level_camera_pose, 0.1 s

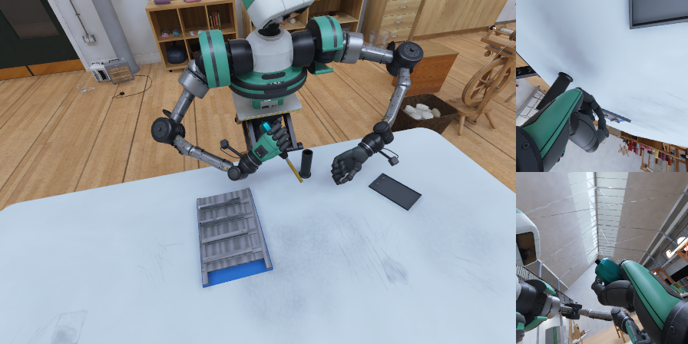R 64 446 654, 70 -21 68, 31 -77 -55, 0, tips 36 64 103, 20 36 71, 6 35 71, -9 30 69, -20 28 68. L 242 610 539, -55 9 -83, 52 -75 -42, 0, tips 18 -40 106, 19 -53 108, 6 -43 70, -10 -41 62, -21 -39 56. Base. Camera 694, -4 71 70, 100 5 0
R516612413570479568531423445000t500500500i500500500m500500500r500500500l500500500 L560652385445509417552425458000t500500500i500500500m500500500r500500500l500500500 B500500500

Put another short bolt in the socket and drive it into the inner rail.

R521611420563483576531416455000t498510493i500507481m499509478r499512477l498511478 L556651384443493418556423468000t500498500i500502499r500500499
